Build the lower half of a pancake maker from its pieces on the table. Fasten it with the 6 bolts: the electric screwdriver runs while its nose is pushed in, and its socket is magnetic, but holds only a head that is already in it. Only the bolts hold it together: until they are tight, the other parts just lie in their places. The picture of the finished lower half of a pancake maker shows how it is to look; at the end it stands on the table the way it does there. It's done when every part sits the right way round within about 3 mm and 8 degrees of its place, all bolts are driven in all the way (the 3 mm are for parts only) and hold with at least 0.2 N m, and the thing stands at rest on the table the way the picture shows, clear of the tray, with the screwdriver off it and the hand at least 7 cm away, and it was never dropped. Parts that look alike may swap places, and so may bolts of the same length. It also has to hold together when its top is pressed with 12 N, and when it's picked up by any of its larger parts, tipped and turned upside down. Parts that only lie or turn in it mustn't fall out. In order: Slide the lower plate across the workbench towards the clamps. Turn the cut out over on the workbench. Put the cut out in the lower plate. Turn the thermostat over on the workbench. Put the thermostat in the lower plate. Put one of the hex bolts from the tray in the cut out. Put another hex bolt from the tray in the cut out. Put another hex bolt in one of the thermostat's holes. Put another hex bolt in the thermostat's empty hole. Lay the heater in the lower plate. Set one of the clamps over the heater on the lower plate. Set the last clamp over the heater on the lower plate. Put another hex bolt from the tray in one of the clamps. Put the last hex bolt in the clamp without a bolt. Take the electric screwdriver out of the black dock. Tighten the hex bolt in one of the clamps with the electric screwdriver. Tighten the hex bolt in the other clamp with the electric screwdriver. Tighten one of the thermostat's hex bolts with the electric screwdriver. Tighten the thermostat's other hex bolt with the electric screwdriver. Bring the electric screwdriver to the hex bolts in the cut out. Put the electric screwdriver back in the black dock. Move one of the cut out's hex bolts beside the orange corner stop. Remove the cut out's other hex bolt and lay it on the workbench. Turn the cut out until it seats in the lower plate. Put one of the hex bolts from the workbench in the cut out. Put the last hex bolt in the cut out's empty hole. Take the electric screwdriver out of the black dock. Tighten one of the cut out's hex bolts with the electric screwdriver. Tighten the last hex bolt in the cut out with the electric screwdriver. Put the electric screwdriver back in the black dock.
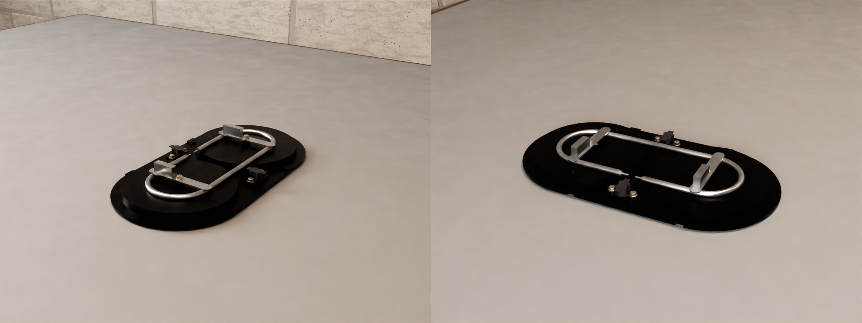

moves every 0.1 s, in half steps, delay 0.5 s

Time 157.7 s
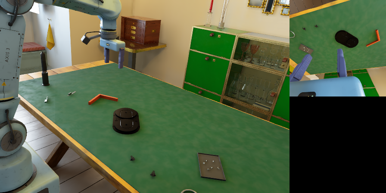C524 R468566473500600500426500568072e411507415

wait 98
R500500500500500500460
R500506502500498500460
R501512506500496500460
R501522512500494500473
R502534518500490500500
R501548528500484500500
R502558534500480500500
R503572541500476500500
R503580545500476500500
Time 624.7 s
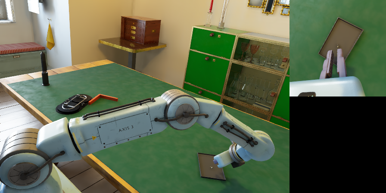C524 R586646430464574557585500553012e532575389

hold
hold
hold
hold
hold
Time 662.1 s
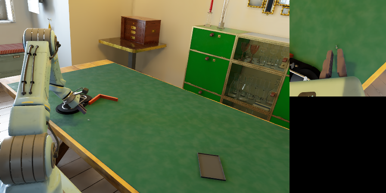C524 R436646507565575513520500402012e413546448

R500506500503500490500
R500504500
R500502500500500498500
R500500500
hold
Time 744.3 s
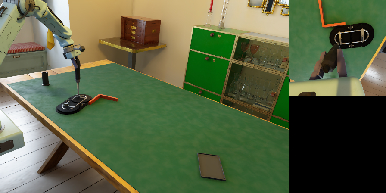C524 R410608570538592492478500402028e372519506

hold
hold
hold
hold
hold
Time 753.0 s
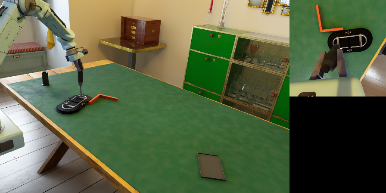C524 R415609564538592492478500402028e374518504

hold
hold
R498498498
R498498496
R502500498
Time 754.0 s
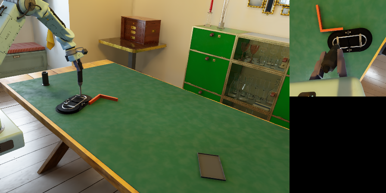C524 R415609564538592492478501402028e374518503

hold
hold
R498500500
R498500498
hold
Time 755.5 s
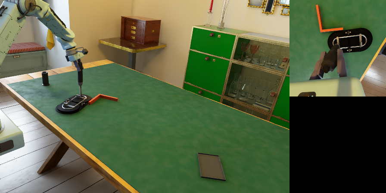C524 R415609564538592492478500402028e374518504

R500508500
hold
R500506500
R500508500
hold
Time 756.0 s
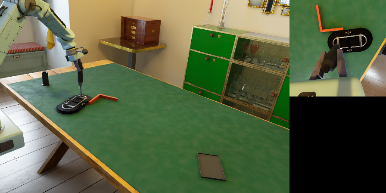C524 R415609564538592492478500402028e374518504

hold
R500508500
hold
hold
R500508500
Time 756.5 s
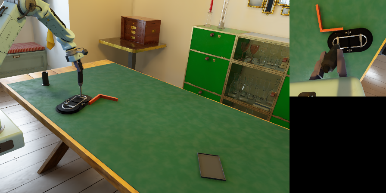C524 R415610564538592492478500402028e374518504

hold
R500508500
hold
hold
hold
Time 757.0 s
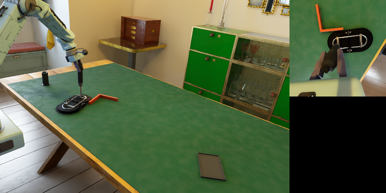C524 R415610564538592492478500402028e374518504

hold
hold
hold
hold
R500496500
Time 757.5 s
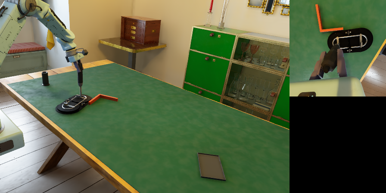C524 R415611564538592492478500402028e374518504

R500490500
R500494500500502502500
R500498502
R500500500500500502500
R498498500
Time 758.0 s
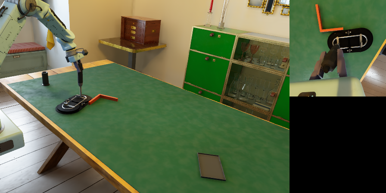C524 R415610564538592492478500402028e374518504

hold
hold
hold
R500500500
R500506500
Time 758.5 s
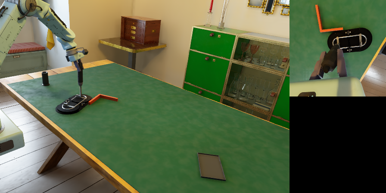C524 R415610564537592491478500403028e374518504

R498510500
R498512500
hold
hold
hold
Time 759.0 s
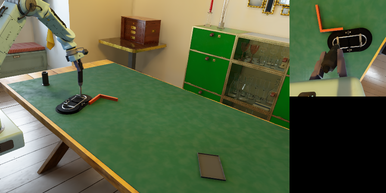C524 R415610564537592491478500403028e374518504

R498510500
hold
hold
hold
R500510500
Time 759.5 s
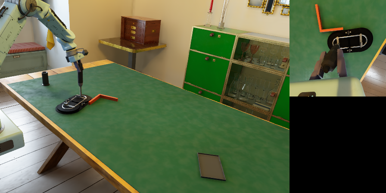C524 R415611564538592491478500402028e374519504

hold
hold
hold
hold
hold
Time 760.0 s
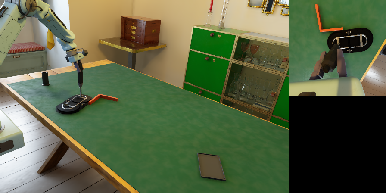C524 R415611564538592491478500402028e374519504

hold
hold
hold
R498510500
hold
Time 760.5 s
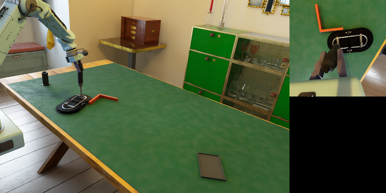C524 R415611565538592491478500402028e375519505

R498510500
R500512500
hold
hold
hold
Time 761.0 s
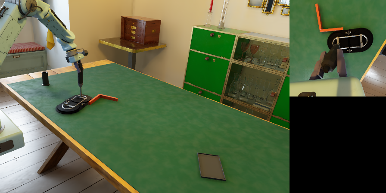C524 R415611564538592491478500402028e374519505

hold
hold
hold
hold
hold
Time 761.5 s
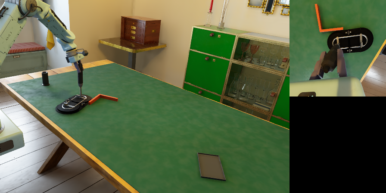C524 R415611565538592491478500402028e375519505

hold
hold
hold
hold
hold
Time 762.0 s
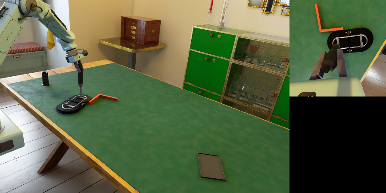C524 R415611565538592491478500402028e375519505

hold
hold
hold
hold
hold
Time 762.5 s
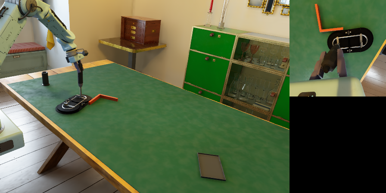C524 R415611565538592491478500402028e375519505

hold
hold
hold
hold
hold
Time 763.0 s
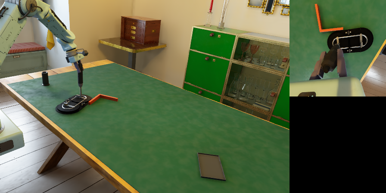C524 R415611565538592491478500402028e375519505

hold
hold
hold
hold
hold
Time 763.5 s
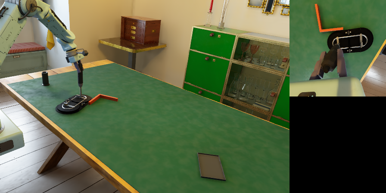C524 R415611565538592491478500402028e375519505

hold
hold
hold
hold
R502504498500500504500
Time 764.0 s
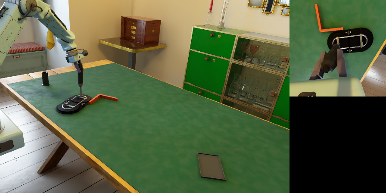C524 R415611565538592491478500402028e375519505

R504500496501500506500
R509502495503500510500
R515504496503500512500
R517508496502500514500
R521508492504500517500
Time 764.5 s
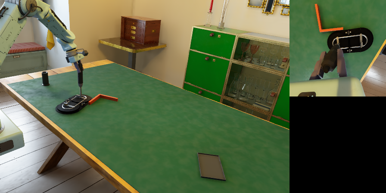C524 R415611565538592491478500402028e375519505

R525508491506500521500
R527510491506500521500
R525510493506500521500
R525510493506500519500
R523512493504500519500
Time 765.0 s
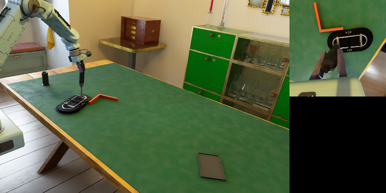C524 R419611563530595494478500402028e379519502

R521512494504500517500
R517510494504500515500
R513508495503500510500
R506506497503500508500
R504504498
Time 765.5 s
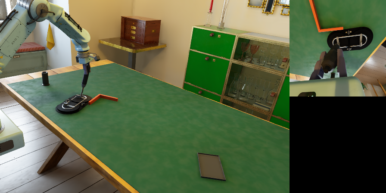C524 R426612561512599499478502403028e390522497

R500500500
R500494500
R500488500
R500486500
R500490500
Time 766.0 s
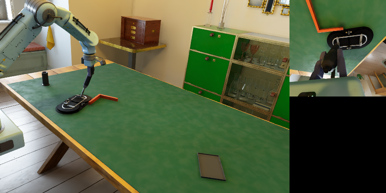C524 R431614560500600503477503403028e398525494

hold
hold
hold
hold
hold
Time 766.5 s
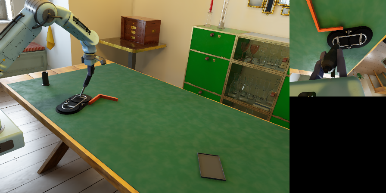C524 R431613560500600503477503403028e398524494

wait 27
R500496500
R500492500
R496484500
R483478494498500496500
R465476490497500490500
R443478488494500481500
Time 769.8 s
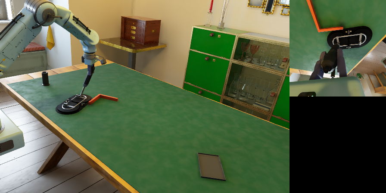C524 R431612560500600503477503403028e398524494

R423482483493500477500
R408484480491498475500
R402484477491498473500
R408488478493500473500
R420496479493500477500
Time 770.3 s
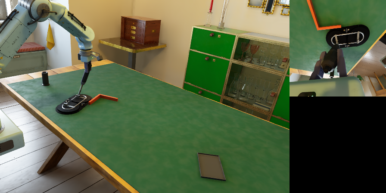C524 R426608558506600501477502403028e393520492

R443510486494500483500
R467520492497500490500
R482520496498500496500
R494512499
hold
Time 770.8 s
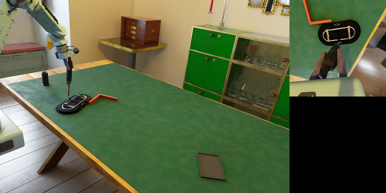C524 R401604552530595494478500402028e371509491

hold
hold
R500498500
hold
hold
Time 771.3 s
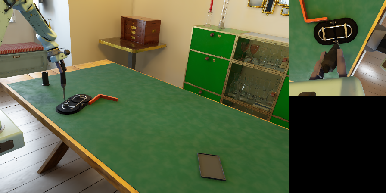C524 R395609551537593491478499402028e365509493

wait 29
R502500502
R505500507
R507502511
R509502511500500498500
R509502513
R509502513
R509502513
R509502511
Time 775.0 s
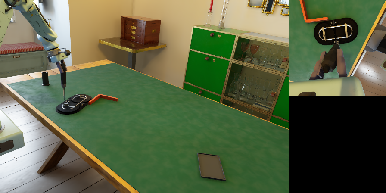C524 R395609551537593491478499402028e365509494

R505502509
R502504502
R500502500
hold
hold
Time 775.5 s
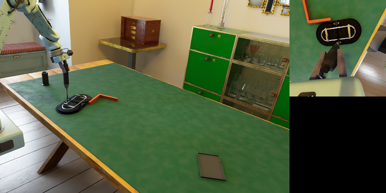C524 R398610555537592491478500402028e367512497

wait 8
R500500500
R500502502502500500500
hold
R500502500
hold
R500504500
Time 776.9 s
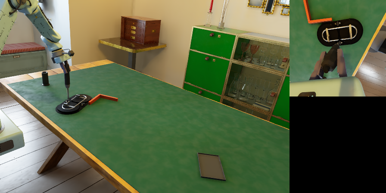C524 R399611556537592491478500402028e367512498

hold
R500504500
hold
hold
hold
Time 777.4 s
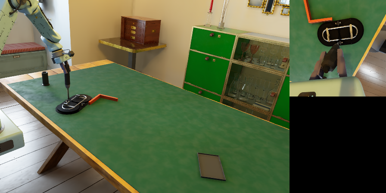C524 R399611556537592492478500402028e367512498

hold
R500502498
R498498496
hold
R500498498
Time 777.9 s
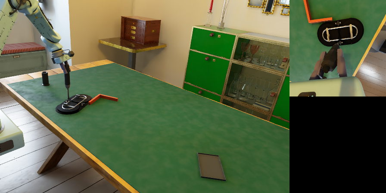C524 R399612556537592492478500402028e367512498

R502498498
R504498500
R504498502
R501500506
hold
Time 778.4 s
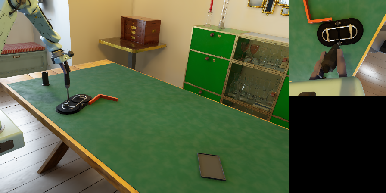C524 R399611555537592492478501402028e367512498

R498498504
R496498502
R496498500
R498500498
hold
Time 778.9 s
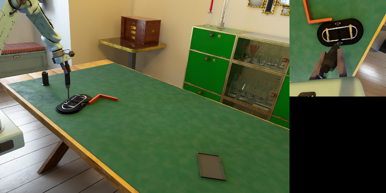C524 R399611556537593491478500402028e368513498

R500502498
hold
R500502500
R500504502
hold
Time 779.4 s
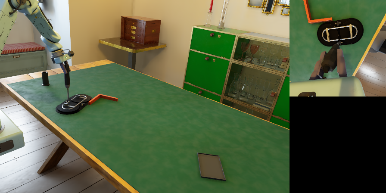C524 R399611556537592492478500402028e367512498

hold
R500502500
hold
hold
hold
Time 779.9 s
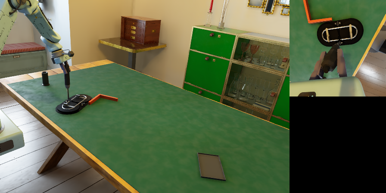C524 R399612556538592492478500402028e367512498

hold
hold
R500506500
R500508500
hold
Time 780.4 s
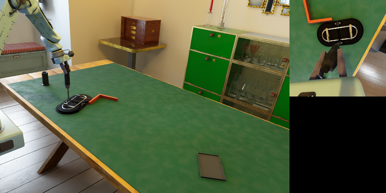C524 R399612556538592492478500402028e367512498

R500506502
R500508502
hold
hold
R500508502
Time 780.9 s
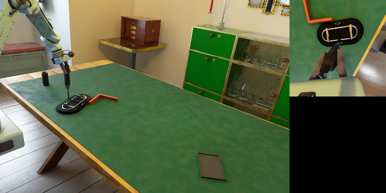C524 R399612555537592492478500402028e367512498

hold
hold
R500508500
hold
R502508502
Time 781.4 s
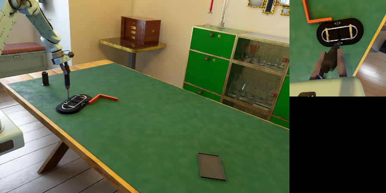C524 R399613555538592492478500402028e368513499

R502508502
hold
hold
R500508502
hold
